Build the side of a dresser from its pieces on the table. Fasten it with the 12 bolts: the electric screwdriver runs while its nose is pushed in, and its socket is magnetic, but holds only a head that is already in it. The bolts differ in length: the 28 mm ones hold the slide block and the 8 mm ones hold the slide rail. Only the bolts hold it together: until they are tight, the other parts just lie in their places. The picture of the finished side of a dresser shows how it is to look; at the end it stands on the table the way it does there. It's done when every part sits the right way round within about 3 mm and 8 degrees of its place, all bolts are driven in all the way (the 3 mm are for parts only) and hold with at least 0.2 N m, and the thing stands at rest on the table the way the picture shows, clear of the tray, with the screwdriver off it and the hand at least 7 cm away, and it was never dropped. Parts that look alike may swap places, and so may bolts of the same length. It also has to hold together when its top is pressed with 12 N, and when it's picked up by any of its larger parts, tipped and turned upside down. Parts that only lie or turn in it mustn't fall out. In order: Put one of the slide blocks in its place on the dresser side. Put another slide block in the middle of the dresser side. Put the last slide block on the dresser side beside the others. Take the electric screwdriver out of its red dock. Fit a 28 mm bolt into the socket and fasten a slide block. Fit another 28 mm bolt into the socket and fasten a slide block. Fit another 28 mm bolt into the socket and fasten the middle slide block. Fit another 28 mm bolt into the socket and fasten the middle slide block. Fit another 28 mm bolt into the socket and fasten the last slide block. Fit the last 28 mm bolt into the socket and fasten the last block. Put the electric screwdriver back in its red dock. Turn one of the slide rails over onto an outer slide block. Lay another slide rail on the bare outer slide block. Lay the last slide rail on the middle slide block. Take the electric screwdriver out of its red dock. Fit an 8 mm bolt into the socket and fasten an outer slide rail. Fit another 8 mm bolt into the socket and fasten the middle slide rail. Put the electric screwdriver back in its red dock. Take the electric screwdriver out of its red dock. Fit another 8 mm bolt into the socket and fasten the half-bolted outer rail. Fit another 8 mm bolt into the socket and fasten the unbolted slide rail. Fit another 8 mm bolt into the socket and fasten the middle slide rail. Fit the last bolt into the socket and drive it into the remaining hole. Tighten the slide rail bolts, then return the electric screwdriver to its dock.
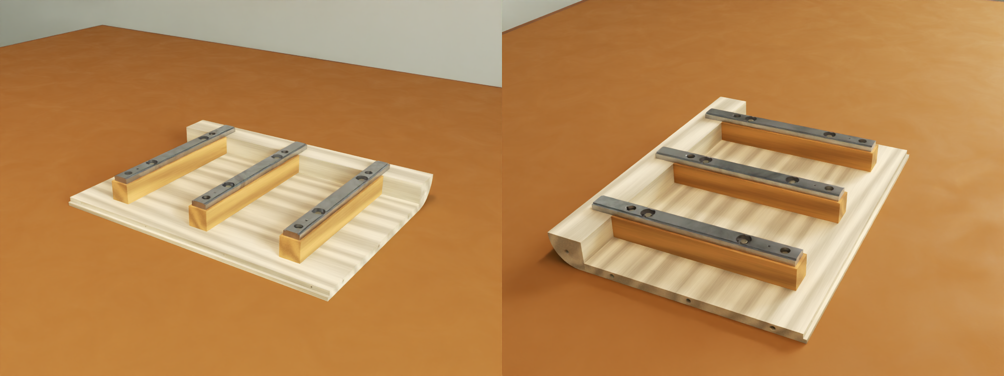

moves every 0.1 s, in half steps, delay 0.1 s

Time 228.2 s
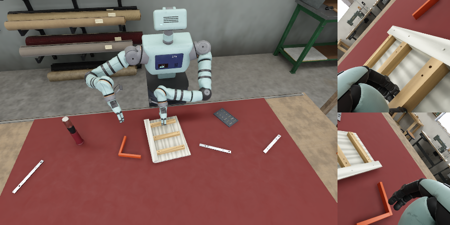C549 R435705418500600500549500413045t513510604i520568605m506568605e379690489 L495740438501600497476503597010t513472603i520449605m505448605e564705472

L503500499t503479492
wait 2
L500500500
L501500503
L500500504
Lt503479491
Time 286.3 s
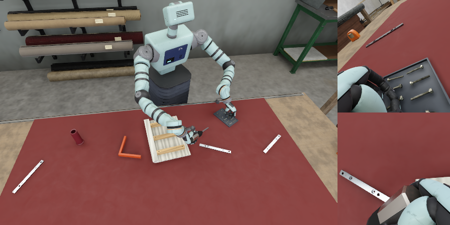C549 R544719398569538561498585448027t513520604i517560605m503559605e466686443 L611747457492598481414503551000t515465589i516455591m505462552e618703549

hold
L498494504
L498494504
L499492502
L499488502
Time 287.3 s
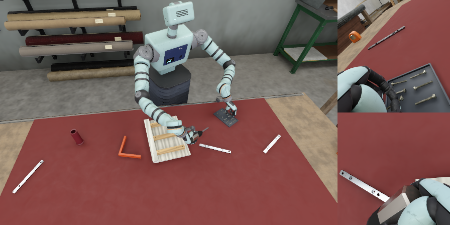C549 R544719398569538561498585448027t513520604i517560605m503559605e466686443 L611743456492598481414503551000t515465589i516455591m505462552e619701549

hold
hold
hold
hold
hold
Li503515488
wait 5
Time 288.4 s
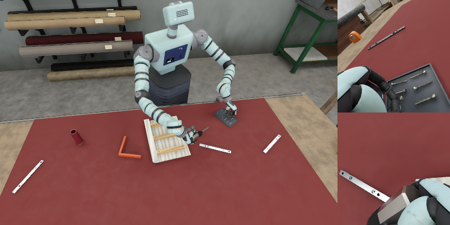C549 R544719398569538561498585448027t513520604i517560605m503559605e466686443 L611743457492598481414503551000t515465589i516455591m505462552e619701549

hold
hold
hold
hold
hold
Lt504485490
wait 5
Rt503520494i499480494 L497496501t503486491i503514489
L490496498500502500500t503487492i503512490
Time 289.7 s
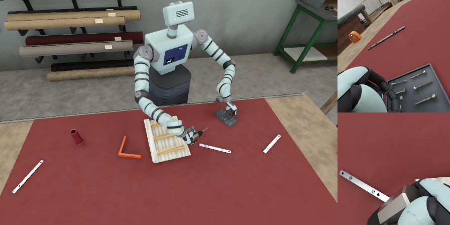C549 R544719398569538561498585448027t513520604i517560605m503559605e466686443 L611743456492598481414503551000t515465589i516455591m505462552e619701549

Rt502519494 L480496491500506500500t503488493i503511491
L464498482499510502500t503489494i503511492
Ri500480494 L451498472499512502500t502490494i502510492e481498465
L440496462502514501500i502510493
Rt503518495i500481494 L431496458501516503500
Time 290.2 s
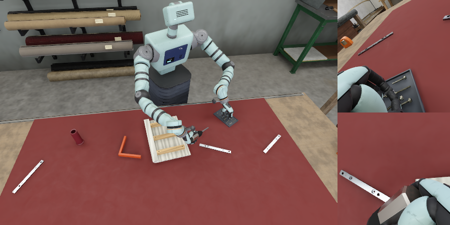C549 R544719398569538561498585448027t513520604i517560605m503559605e466686443 L602743451490598482418502558000t516466589i516455591m505462552e616702544

Rm501497500 L430496460499518502500t502491495
L437496465497516503500t501491495
L451496473492512507500i501509493
L468500483489508510500
R502494505 L487502494484506515500e505504509
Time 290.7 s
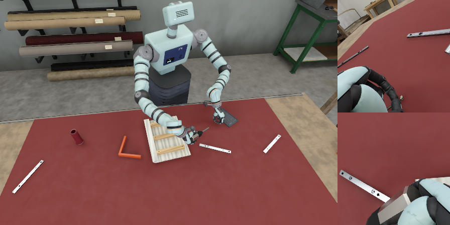C549 R544719398569538561499585448027t513520604i517560605m504559605e466686443 L585743441483597481427501568000t516466589i517455591m505462552e608702534

R505496509501502498500t502518495 L500502500480502520500
R508500517 L503504503478500521500
R510504522501502498500 L502504505478500519500
R517508525502502496500 L500502504481500518500i501509493
R524514530502504495500 L503502503484500517500
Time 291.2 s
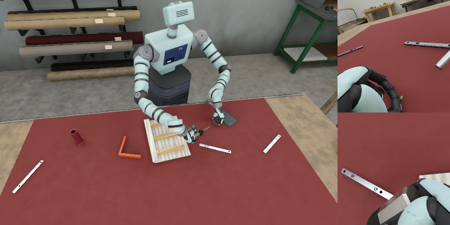C549 R546721401571537560499586449027t513520604i517560605m504559605e465688443 L584745440467588465428501569000t516465589i517455591m505462552e610706541

R524514530m500497499 L504502502488500512500
R518510528503504497500 L501500503492500507500
R514504522 L499498502
R509502515
R503500508 L499496502498500499500
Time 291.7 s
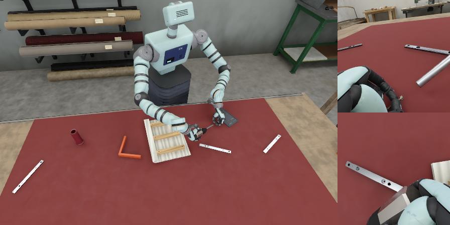C549 R552725407573534559500587451027t513520604i517560605m503559605e464693445 L584746439460582459428500569000t516465589i516455591m505462552e611709545

hold
hold
hold
hold
hold
hold
hold
hold
Lt501492496
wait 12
R500496504
R504496506
R505498509
